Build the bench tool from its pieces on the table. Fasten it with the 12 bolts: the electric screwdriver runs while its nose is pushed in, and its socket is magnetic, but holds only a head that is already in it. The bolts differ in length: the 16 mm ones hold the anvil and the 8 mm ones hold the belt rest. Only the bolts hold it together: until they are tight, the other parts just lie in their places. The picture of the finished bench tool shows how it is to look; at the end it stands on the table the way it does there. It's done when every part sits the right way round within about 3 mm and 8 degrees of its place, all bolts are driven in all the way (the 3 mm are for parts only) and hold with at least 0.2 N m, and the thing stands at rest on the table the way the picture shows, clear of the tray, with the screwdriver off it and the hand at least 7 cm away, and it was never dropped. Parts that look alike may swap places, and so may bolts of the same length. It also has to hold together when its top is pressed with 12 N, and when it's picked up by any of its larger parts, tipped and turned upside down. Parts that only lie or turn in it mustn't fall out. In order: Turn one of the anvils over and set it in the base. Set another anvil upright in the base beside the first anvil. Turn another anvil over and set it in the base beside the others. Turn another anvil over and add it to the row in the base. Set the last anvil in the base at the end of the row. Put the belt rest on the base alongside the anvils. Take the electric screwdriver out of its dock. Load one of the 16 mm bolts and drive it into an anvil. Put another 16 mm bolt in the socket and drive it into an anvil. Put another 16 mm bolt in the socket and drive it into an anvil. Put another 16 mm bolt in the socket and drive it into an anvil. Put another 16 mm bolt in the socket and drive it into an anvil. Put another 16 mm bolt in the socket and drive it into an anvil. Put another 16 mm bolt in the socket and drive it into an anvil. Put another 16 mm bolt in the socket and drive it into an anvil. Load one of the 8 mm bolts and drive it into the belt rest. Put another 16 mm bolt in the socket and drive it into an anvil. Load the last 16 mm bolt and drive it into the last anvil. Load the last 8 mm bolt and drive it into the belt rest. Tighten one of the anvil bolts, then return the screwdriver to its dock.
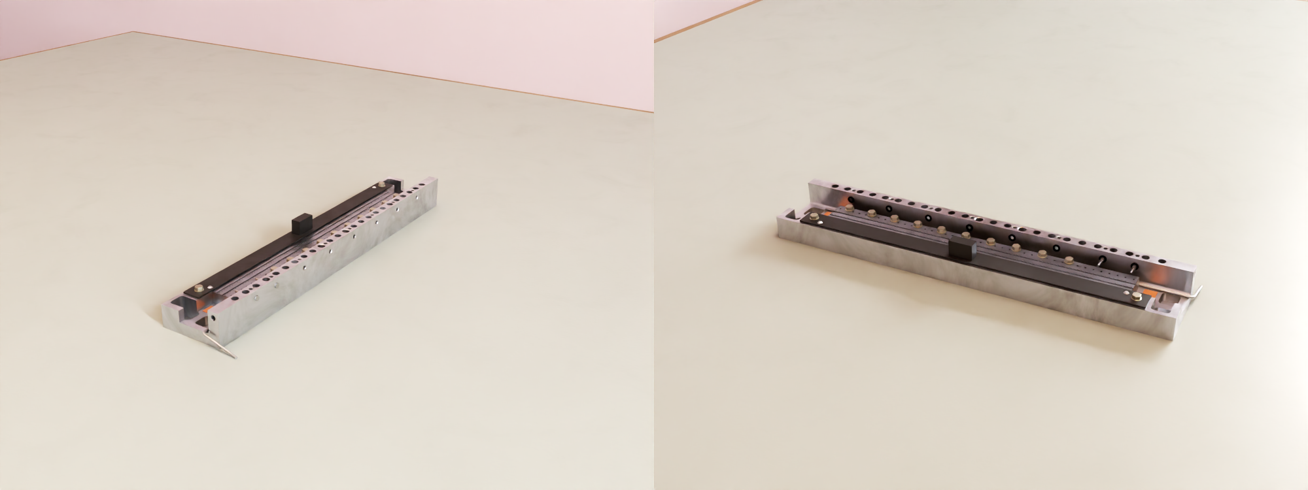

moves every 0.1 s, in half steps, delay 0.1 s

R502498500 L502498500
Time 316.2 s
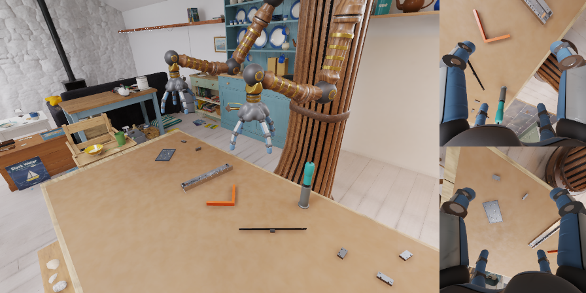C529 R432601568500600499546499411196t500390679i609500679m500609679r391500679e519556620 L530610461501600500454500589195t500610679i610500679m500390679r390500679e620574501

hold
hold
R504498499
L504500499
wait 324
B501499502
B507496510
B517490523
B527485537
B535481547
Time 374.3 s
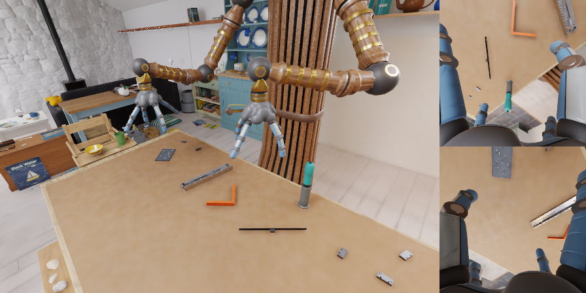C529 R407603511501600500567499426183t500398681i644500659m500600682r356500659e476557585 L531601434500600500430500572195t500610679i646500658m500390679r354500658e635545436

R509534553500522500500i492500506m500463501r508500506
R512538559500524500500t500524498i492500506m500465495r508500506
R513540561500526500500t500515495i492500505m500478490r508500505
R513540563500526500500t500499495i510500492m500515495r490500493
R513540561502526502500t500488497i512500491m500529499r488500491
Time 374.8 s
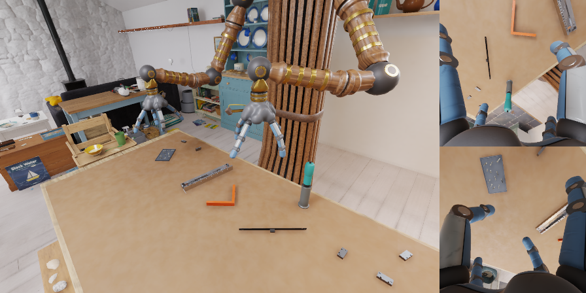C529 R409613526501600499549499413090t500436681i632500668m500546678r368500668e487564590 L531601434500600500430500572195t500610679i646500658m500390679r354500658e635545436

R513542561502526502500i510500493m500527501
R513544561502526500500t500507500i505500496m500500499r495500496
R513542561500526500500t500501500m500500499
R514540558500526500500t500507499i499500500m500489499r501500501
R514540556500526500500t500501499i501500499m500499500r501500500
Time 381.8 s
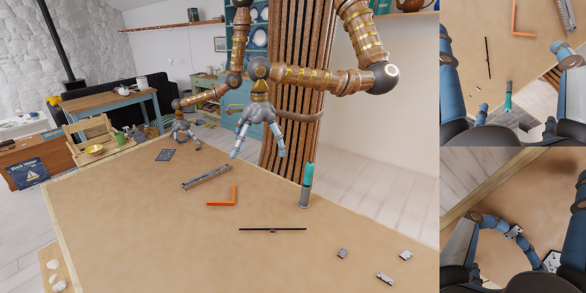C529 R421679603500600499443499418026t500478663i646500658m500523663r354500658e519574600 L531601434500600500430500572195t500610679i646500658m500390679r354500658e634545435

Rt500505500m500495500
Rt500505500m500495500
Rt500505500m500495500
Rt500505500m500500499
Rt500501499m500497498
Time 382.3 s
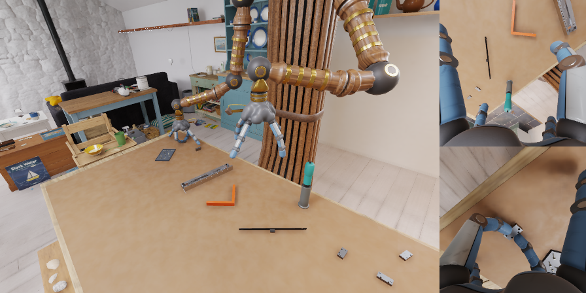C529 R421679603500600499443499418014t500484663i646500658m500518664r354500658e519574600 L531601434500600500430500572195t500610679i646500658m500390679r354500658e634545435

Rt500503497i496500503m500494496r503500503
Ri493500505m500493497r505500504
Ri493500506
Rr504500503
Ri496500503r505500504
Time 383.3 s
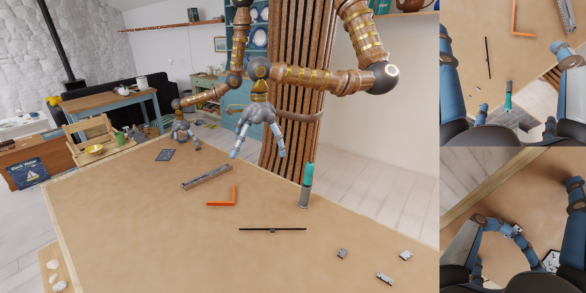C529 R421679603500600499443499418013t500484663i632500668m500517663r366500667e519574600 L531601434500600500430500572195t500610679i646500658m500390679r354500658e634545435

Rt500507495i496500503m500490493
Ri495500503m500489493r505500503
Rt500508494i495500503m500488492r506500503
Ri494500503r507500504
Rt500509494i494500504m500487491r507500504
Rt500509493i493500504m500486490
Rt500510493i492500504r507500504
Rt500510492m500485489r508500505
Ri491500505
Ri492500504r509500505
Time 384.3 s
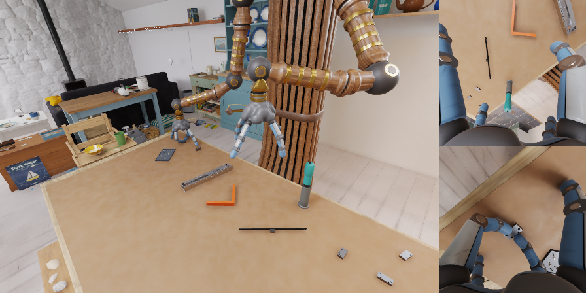C529 R421679603500600499443499418013t500485663i626500672m500517663r372500671e520574600 L531601434500600500430500572195t500610679i646500658m500390679r354500658e634545435

Ri492500504
Ri491500504
hold
Ri492500504r509500505
Ri493500504
hold
Rr508500504
Ri492500504
hold
Rr509500504
hold
hold
Rr508500504
Rr507500504
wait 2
Rr508500504
Rr509500504
Lt500499500m500501500
R503490497r508500504 L497502505505504503500t500496501m500506502
R507470492r507500504 L493504508508512509500t500488503i497500503m500518505r503500503
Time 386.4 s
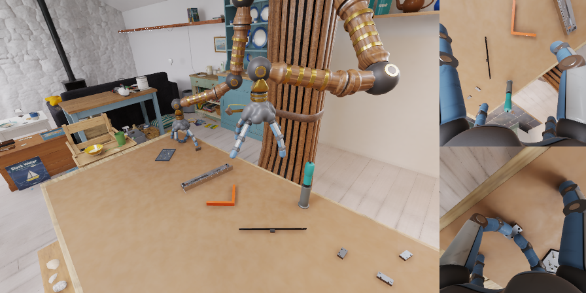C529 R421679603500600499443499418013t500485663i624500673m500517663r375500672e520574600 L531601434500600500430500572195t500609679i646500658m500390679r354500658e634545435

R507448486500502500500i494500503r505500503 L488508513512520516500t500478505i494500505m500533507r506500505
R508430480r503500502 L483510518517526521500t500469504i491500508m500547504r509500508
R514430462494512491500 L479512517518528525500t500475502i492500506m500537500r508500506
R522436438486524483500 L477514517518532529500t500478498i492500506m500532495r508500506e526506515
R525448425483530477500 L475516518519532533500t500515495i497500502m500483494r503500502
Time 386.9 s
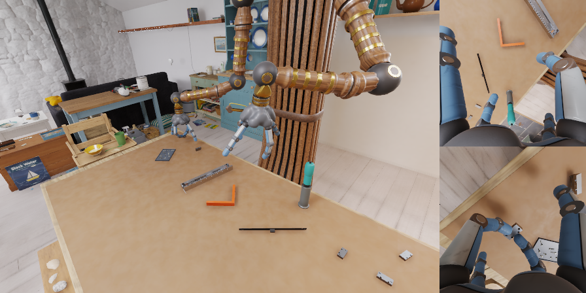C529 R423665597502600498439499420013t500485663i615500677m500517663r384500677e524575598 L526603438486598513447482583120t500577684i638500665m500437685r362500665e639547438

R528460418480536472500 L471516518518532535500t500501495i511500491m500484495r489500491
R527466417479538468500 L472518520516532536500t500505496m500478497
R529468416480538465500 L472516520514530538500t500494498m500493498
R531466416482536465500 L474516520512530538500
R534466417484536463500 L474516520513528540500m500501500
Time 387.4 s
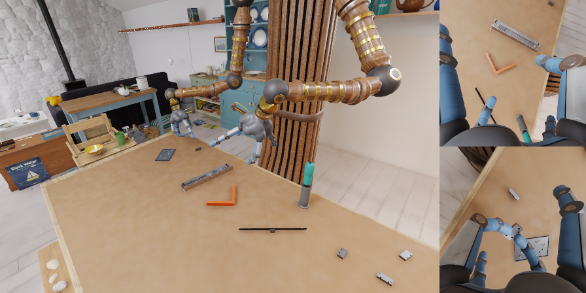C529 R432654574523595478417507445013t500485663i615500677m500517663r384500677e519574598 L517608443464586535485457589131t500576679i645500658m500426679r355500658e644550445

R534466417483536461500 L474518520511526541500t500495500m500505500
R531466416485534460500e467494507 L472518522509524543500t500494500m500506500
R533468415487532458500 L472516522507524543500t500489500m500511500
R536470417490530455500 L476516520505522544500t500495500i499500501m500507500r501500501
R533468413490528455500 L476518521505520544500t500486498i496500504m500521497r504500504
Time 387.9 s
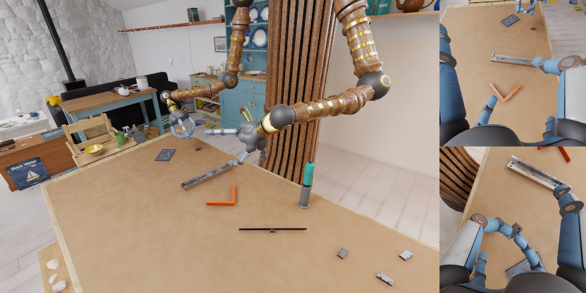C529 R441644551543579457410534471013t500485663i615500677m500517663r384500677e512573598 L508612449446564554526452584117t500568679i646500658m500431679r354500658e642557453

R531468414492528455500 L474518522506516546500t500475494i493500506m500535490r507500506
R531468416494526452500 L474520522504516546500t500472493i491500508m500538488r509500507
R535470413494524450500 L474520522502514547500t500465489i491500507m500542483r509500507
R535470413495522450500 L472518522502510549500t500500501i508500493m500492504r490500491
R537470414497520449500 L472518522502508549500t500507503m500488502
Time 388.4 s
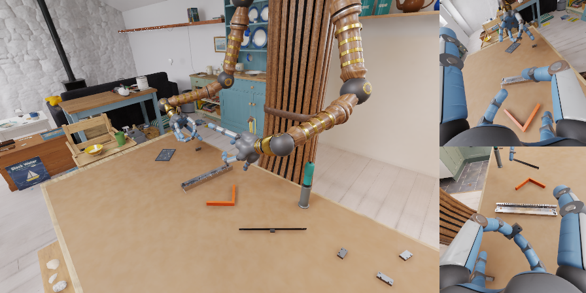C529 R451635526560554441428569490013t500485663i615500677m500517663r384500677e506571595 L500616455434535566558467575037t500533671i636500666m500476667r367500668e632564463

R534472421498516453500 L472518524499506545500t500508498i508500493m500483500
R530476428497514458500 L474514524499504541500i503500497e448496486
R530478430499512457500 L472512524499502535500t500496491m500497498r496500496
R530474422501510455500 L460510535500502527500m500499501r497500497
R531470416500508451500 L452508553500502518500t500495495i498500502m500506498r499500499
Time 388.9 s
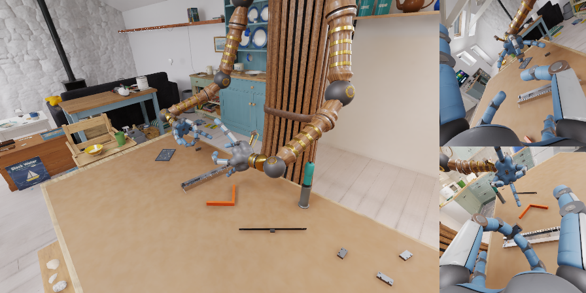C529 R460628505569526432463593498013t500485663i615500677m500517663r384500677e501569590 L492620461429506570570494571052t500535667i645500658m500464666r357500660e617565464

R534472419500508453500 L452504551500500510500t500490494i493500506m500516492r501500501
R534476429500506463500 L460498543t500485491i492500506m500524486r504500503
R537484445499504478500 L474496532t500488491i492500506m500521483r507500505e486500501
R536492460500502490500 L485496524t500509505i506500495m500489503r494500495
R531496473499502496500 L494498511m500481509
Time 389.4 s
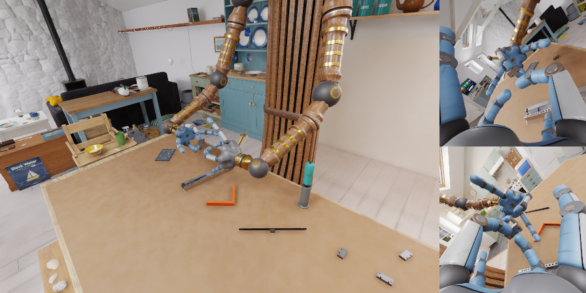C529 R469621484571502430498600500013t500485663i615500677m500517663r384500677e496567581 L480621473430500571571500570015t500520655i637500664m500485654r363500665e607565465

R519496482 Lt500512507
R510498492
hold
Li501500499
hold
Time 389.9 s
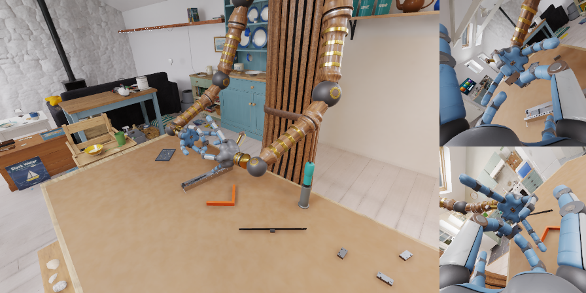C529 R473620480570500429500600500013t500485663i615500677m500517663r384500677e499568581 L479621474430500571571500570047t500534663i645500658m500467663r356500659e606565466

hold
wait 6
L499498504
L492498512
L487498517
L489498517
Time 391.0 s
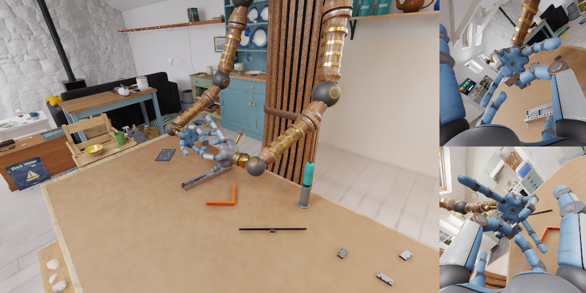C529 R473620480570500429500600500013t500485663i615500677m500517663r384500677e499568581 L477621476430500571571500570047t500534663i646500657m500467663r356500659e606565466

L490498512
L492496510
L494496509
L496498511
L498498509
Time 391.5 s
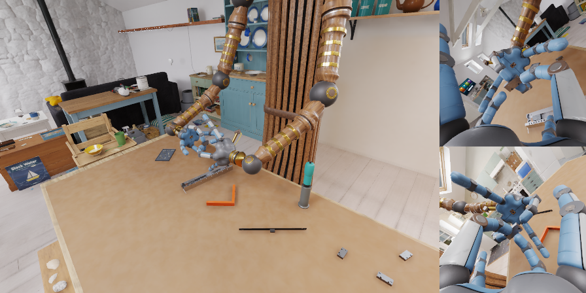C529 R473620480570500429500600500013t500485663i615500677m500517663r384500677e499568581 L474621478430500571571500570047t500534663i646500657m500467663r356500659e604565467

L499498504
hold
hold
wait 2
Lt500496500m500504500
Lt500495500m500505500
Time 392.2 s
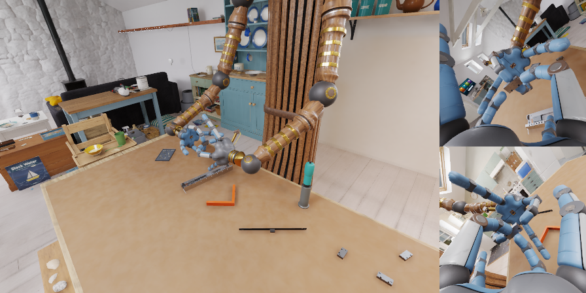C529 R473620480570500429500600500013t500485663i615500677m500517663r384500677e499568581 L474621479430500571571500570047t500534663i646500657m500467663r356500659e603565467

Lm500505500
Lm500505500
Lt500494500m500505500
Lm500505500
Lt500500499m500502500
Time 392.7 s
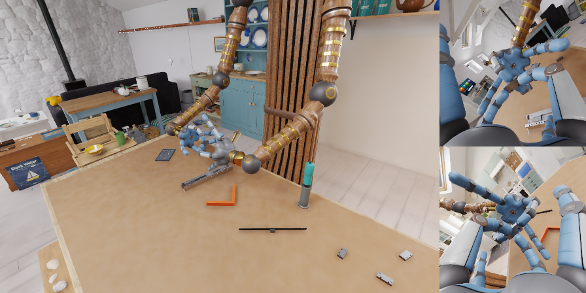C529 R473620480570500429500600500013t500485663i615500677m500517663r384500677e499568581 L474621479430500571571500570034t500527664i646500657m500473663r356500659e603565467

Lt500498497i498500502m500505496r499500499
Lt500497497i495500505m500506496r502500501
Lt500496498i493500506r503500502
Lt500495498i496500504m500506497r503500502
Li497500502m500507496r501500500
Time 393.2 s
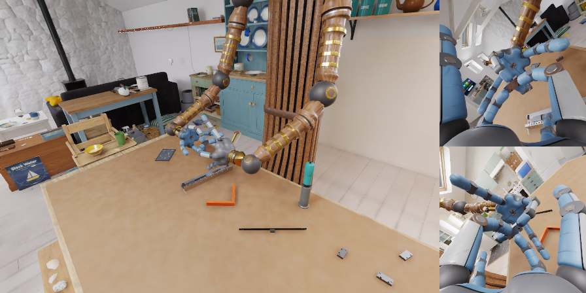C529 R473620480570500429500600500013t500485663i615500677m500517663r384500677e499568581 L474621479430500571571500570033t500527663i640500663m500474663r362500664e603565467

Lt500494497i499500500m500508496r499500499
Li497500502m500509495r498500498
Lt500493496i493500505m500510494r498500498
Li492500505m500511494r498500498
Rt500507494m500489493 Lt500492495i492500505m500512493r497500498
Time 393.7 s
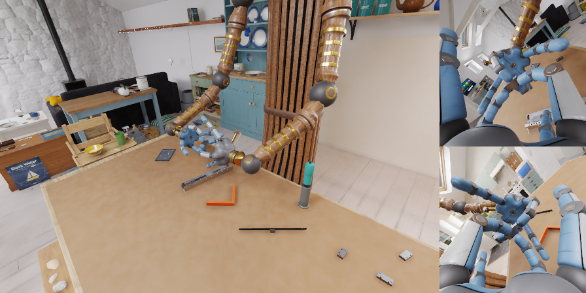C529 R473620480570500429500600500013t500485663i615500677m500517663r384500677e499568581 L474621479430500571571500570033t500527663i634500667m500474663r369500670e603565467

Rt500502498m500497498 Li493500504r497500498
Rt500499500m500501500 Lt500491495i493500504m500513492
Rt500498500m500502500 Lt500491494i493500504m500514491r500500499
Rt500497500m500503500 Lt500490494i494500503m500515491r502500501
Rt500497500m500503500 Lt500490493i495500503m500515490r504500502
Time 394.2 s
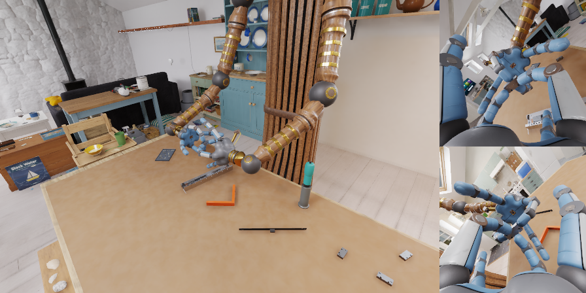C529 R473620480570500429500600500015t500483663i615500677m500518663r384500677e499568581 L474621479430500571571500570033t500527663i623500674m500474663r368500669e603565467

Rt500494500i507500497m500506500r493500497 Li495500502m500516490r508500505
Rt500489500i519500490m500511500r483500491 Li496500502r508500505
Rt500490500i520500488m500509500r480500488 Lr508500504
Ri516500489r480500486 Li498500501
Ri514500490r487500490 Lr504500502
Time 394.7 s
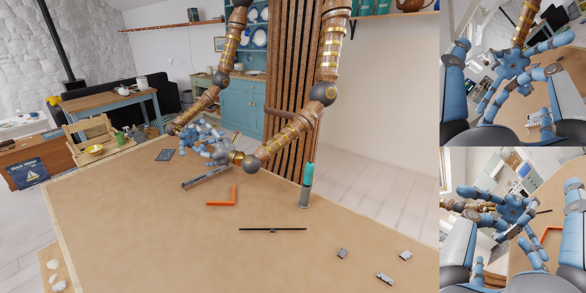C529 R473620480570500429500600500038t500471663i633500668m500528663r367500668e499568581 L474621479430500571571500570033t500527663i617500676m500474663r378500674e603565467

Ri510500492r491500493 Lr505500502
Ri507500495r495500496 Lr505500502
hold
Rr499500499
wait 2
Rr498500498
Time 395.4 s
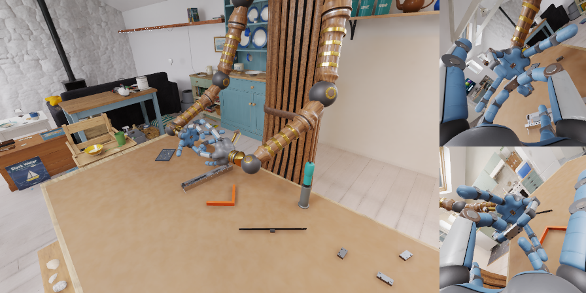C529 R473620480570500429500600500040t500470663i646500658m500529663r355500659e499568581 L474621479430500571571500570033t500527663i616500677m500474663r384500677e603565467

hold
Lm501516490
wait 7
R494498509t500499500m500501500
R482498522
R467498538t500497500m500503500
R456498552t500499500m500501500
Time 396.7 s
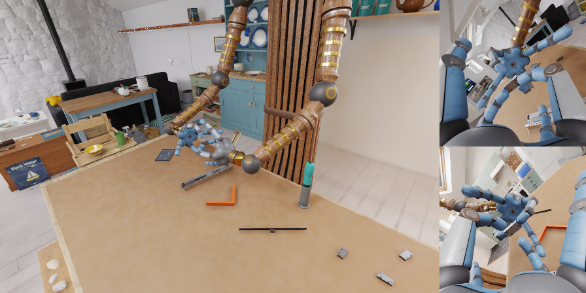C529 R470621483570500429500600500041t500469663i646500658m500530663r356500659e498567581 L474621479430500571571500570033t500527663i616500677m500474663r384500677e603565467

R453500567501498514500t500497500m500503500 L511498494
R461508578503496532500e500504539 L523498481
R477516585504494548500 L526504476491500494500
R489522584507490560500 L519516482476500483500e533494481
R497526582507486564500 L505530493466502473500
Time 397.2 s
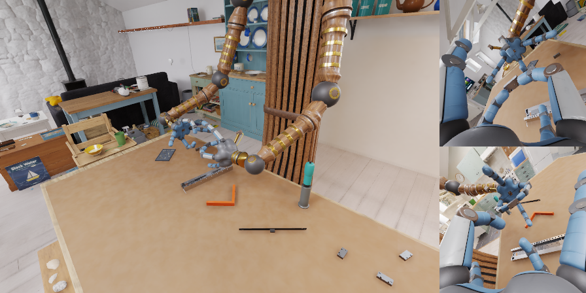C529 R459624503569520431473596502048t500466663i646500658m500533663r356500659e498569589 L477622475430506571571501571033t500527663i616500677m500474663r384500677e607566467

R496526578507484564500 L489542504456502466500
R494526577509480561500 L474546514451504461500
R494526577510476559500 L471544516449504460500e479462431
R494526577512472559500 L469544517449504462500
R496526578514470556500 L471542516451504461500
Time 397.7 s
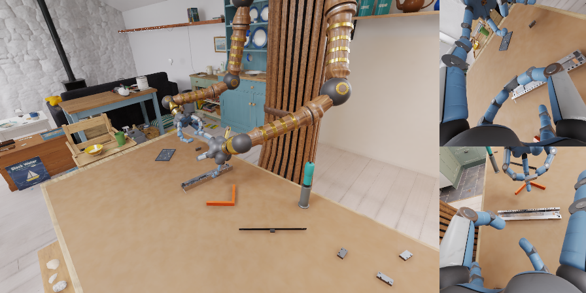C529 R457633525555562444424565498048t500466663i646500658m500534663r356500659e515573595 L472636477443557559574506567032t500527663i616500677m500475663r384500677e610560456

R497524574515470550500 L471538518453504463500e411454456
R498522568515470544500 L473538516458504466500e406468489
R499522564517470541500 L477538515461504469500m500515490
R498520558516472537500 L478534513465502471500
R497520554517472533500 L480530510468502472500
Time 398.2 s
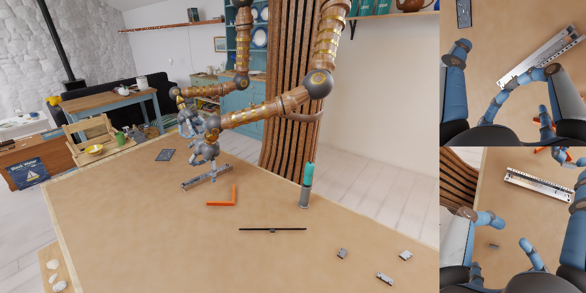C529 R455641545534587466406529480048t500466663i646500658m500534663r356500659e531575594 L465649480469590532579506561032t500527663i616500677m500475663r384500677e587549447

R496518550517474531500 L482528510468504474500
R498518549518474529500 L484528510470504476500
R501520551520472528500 L486528509473504477500
R501522551520472528500 L486526509475504479500
R500528549520472528500 L491532508482502483500
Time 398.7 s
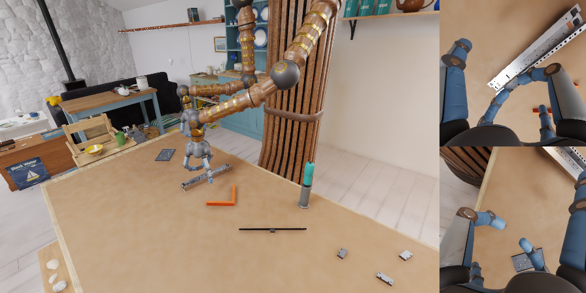C529 R452647560515598486409508459048t500466663i646500658m500534663r356500659e543575593 L461658481493600507582502557032t500527663i616500677m500475663r384500677e560541457

R500538549522472526500 L497540505488502490500
R501544535516480519500 L502536502
R503544514 L504526499
R502536502503498503500 L504514499
R502526498 L502504502500500500500
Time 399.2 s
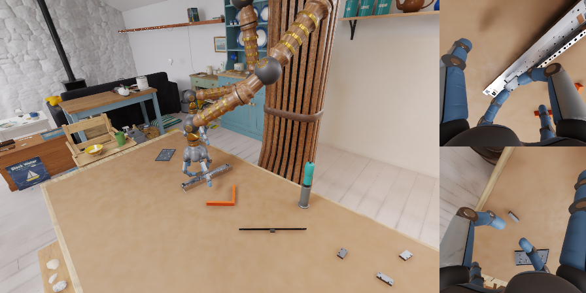C529 R451659569501600499417500445048t500466663i646500658m500534663r356500659e552574594 L460667482500600500583500555032t500527663i616500677m500475663r384500677e547539472

R502514500
R504504499500500502500
R502498500
hold
R502498500
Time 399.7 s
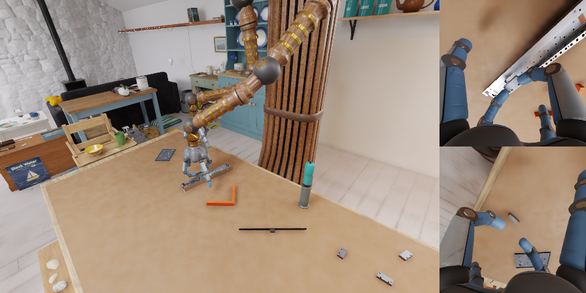C529 R451661569500600500417500445048t500466663i646500658m500534663r356500659e552574594 L459667482500600500583500555032t500527663i616500677m500475663r384500677e546539473

hold
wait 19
L503502497
L499514494504502501500
L496522493
L499520494502500500500
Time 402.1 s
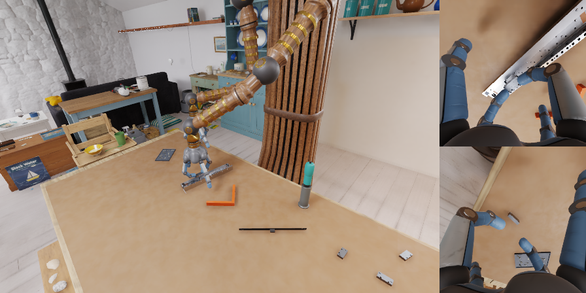C529 R451661569500600500417500445048t500466663i646500658m500534663r356500659e552574594 L459669481500600501584499555032t500527663i616500677m500475663r384500677e545539476

L500516498502500500500
L502512500500500502500e471488565
L506508501e480492551
Le486494538
hold
